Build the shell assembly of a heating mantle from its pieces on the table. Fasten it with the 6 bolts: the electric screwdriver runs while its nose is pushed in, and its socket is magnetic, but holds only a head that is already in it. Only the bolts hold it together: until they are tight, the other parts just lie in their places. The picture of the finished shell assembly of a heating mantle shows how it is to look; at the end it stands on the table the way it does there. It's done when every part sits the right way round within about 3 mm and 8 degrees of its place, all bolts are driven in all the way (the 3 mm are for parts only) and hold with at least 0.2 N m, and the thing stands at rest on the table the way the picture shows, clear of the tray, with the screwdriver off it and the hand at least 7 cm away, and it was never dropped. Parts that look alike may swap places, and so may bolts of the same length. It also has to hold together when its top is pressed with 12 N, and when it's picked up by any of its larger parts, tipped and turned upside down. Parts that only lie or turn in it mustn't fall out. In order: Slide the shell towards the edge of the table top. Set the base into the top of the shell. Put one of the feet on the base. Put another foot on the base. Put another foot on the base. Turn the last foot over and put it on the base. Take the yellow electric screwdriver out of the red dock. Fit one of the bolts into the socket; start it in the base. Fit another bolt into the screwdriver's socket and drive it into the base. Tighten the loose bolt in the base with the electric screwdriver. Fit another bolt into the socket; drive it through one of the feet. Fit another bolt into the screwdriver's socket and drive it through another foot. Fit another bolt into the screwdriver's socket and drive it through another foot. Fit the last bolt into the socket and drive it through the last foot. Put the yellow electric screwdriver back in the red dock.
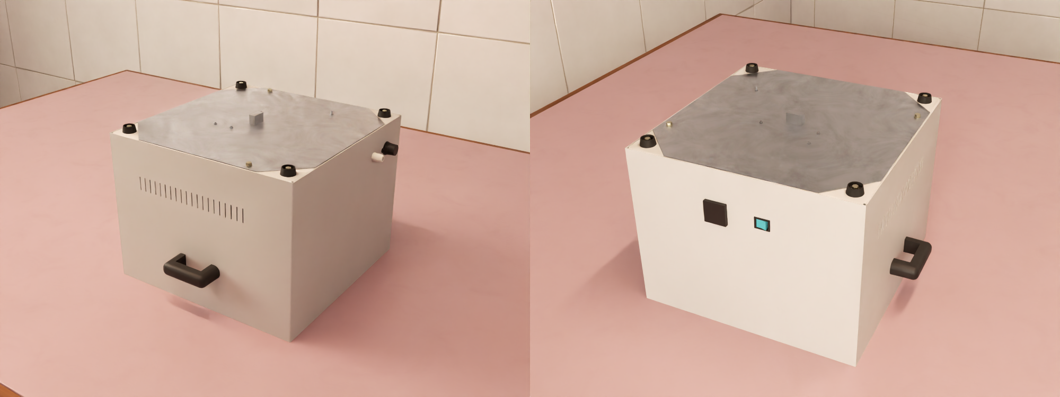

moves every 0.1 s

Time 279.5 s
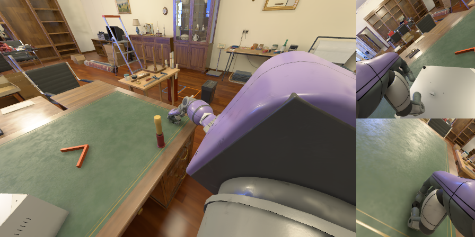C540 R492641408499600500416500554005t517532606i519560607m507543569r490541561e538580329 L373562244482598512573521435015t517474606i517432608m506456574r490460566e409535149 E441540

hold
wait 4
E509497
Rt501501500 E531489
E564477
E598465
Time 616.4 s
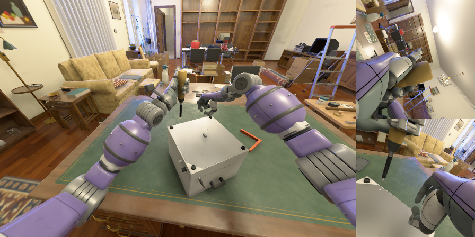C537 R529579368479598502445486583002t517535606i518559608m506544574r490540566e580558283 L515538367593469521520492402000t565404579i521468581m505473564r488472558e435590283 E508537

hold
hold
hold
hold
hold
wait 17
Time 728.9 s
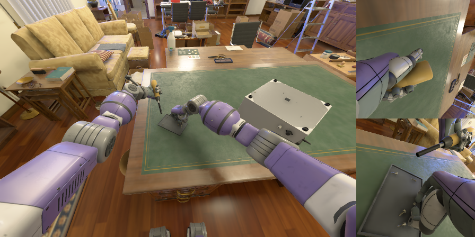C550 R499637360500600500427500569004t517533606i518560607m506544574r490540566e564579288 L478603400580490558514408464000t565404579i521468581m505473564r488472557e443569290 E495550

R501501500e496505497
hold
Ri499501501
hold
Rt500505500i500496501
hold
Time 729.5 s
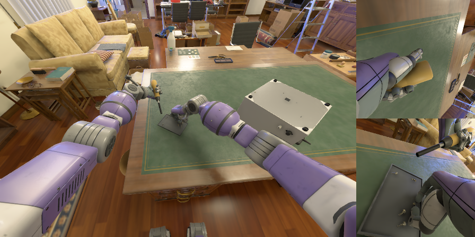C550 R499637360500600500427500569002t517535606i518560608m506544574r490540566e563580287 L478603400580490558514408464000t565404579i521468581m505473564r488472557e443569290 E495550

Ri500495500
Ri500495500
Ri500495500
Rt500501500i500496500
Rt500502500i500496500
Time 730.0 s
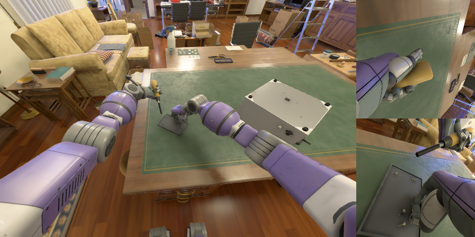C550 R499637360500600500427500569000t517538606i519553607m506544574r490540566e563580288 L478603400580490558514408464000t565404579i521468581m505473564r488472557e443569290 E495550

Rt500503500
Rt500501500
Rt500502498i500499499
Rt501504497i501496498m500500497r500500497
hold
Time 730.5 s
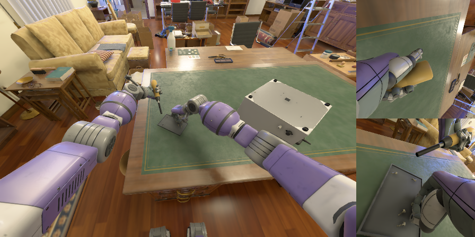C550 R499637360500600500427500569000t518539606i519552607m506544573r490540564e563580287 L478603400580490558514408464000t565404579i521468581m505473564r488472557e443569290 E495550

Rm500500497r500500497
Rm500500497r500500497
Rm500500497r500500497
Rm500500497
Rm500500497r500501497
Rm500500497
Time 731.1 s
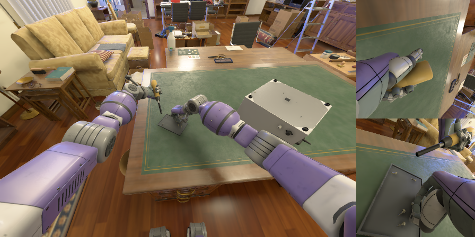C550 R499637360500600500427500569000t518539606i520552607m506544568r490540560e563580288 L478603400580490558514408464000t565404579i521468581m505473564r488472557e443569290 E495550

Rm500500497r500501497
Rm500500497r500501498
hold
Rm500501498r500501499
Rr500501499
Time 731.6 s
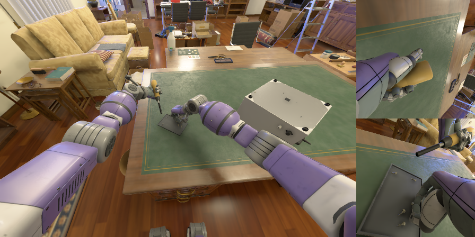C550 R499637360500600500427500569000t518539606i520552607m507544563r490542556e563580288 L478603400580490558514408464000t565404579i521468581m505473564r488472557e443569290 E495550

R500498499
R500491499
R500487498499506500500
R501489495499516500500t500504498
R501495492500524500500
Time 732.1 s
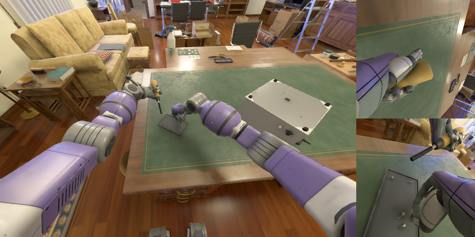C550 R499633358500600499438501579000t518539606i519552608m507545563r490543556e565581286 L478603400581490558514408464000t565404579i521468581m505473564r488472557e443569290 E495550

R501498491501528500500i500496497
R501499491501529500500
R501500491500529500500
R500500491500529500500
R500500491500529499500
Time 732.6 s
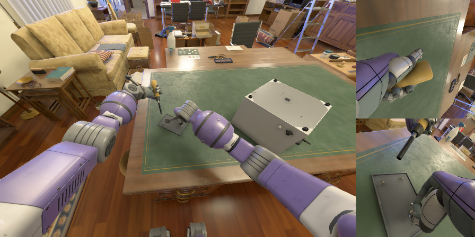C550 R500633354499600499486500599000t518539606i519552608m507545563r490543556e561589279 L478603400581490558514408464000t565404579i521468581m505473564r488472557e443569290 E495550

R500501490500530499500i501496497
R500501490500529499500e478507494
R500500490500528499500
R500500490500529500500
R499500490500529500500
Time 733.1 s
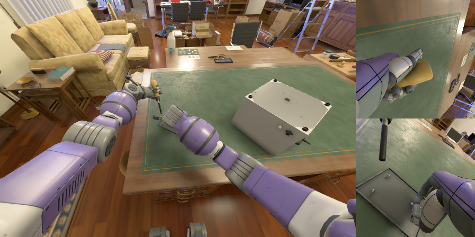C550 R500633349499600500538501592000t518539606i519552608m507545563r490543556e549593276 L478603400580490558514408464000t565404579i521468581m505473564r488472557e443569290 E495550

R500500491499528499500
R500500491499529499500
R500500490500529499500e474496502
R499500490500529499500e481491509
R499501490500528500500e486487515
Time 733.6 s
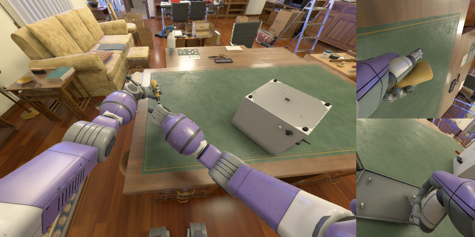C550 R500633344500600500580500560000t518539606i519552608m507545563r490543556e536592276 L478603400580490558514408464000t565404579i521468581m505473564r488472557e443569290 E495550

R500501491499528500500t501504499e488486516
R500502491499527500500e487487513
R500505493500521500500e490490510
R500508497500510500500i501495497
R501510499e499497503 L500499500
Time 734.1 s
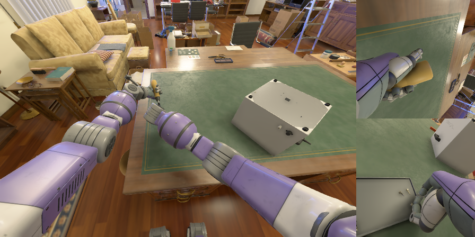C550 R500636341500600500595500530000t518540606i519552608m507545563r490543556e531586282 L478603400580490559514408464000t565404579i521468581m505473564r488472557e443569290 E495550

R500508500t500503499
R500505501500500500500
Rt500502499i501496497m500500501r500500501e501499502
hold
Rm500500502r500500502
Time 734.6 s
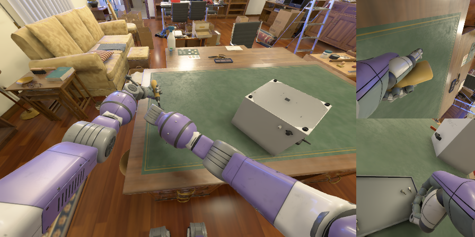C550 R500637341500600500596500530000t517539606i520552607m507545564r490543557e531585283 L478603400580490558514408464000t565404579i521468581m505473564r488472557e443569290 E495550

R501502499
Rt501504499i501495497
Rm500500499r500500499
hold
Rm500500498
hold
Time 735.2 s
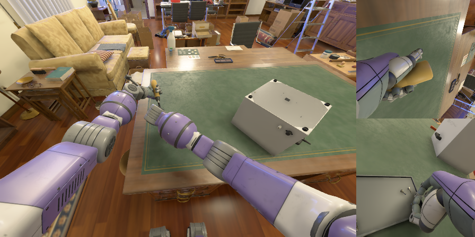C550 R500637341500600500596500530000t518539606i521552607m507545563r490543557e532585283 L478603400580490558514408464000t565404579i521468581m505473564r488472557e443569290 E495550

Rr500501499
hold
hold
R500501500
hold
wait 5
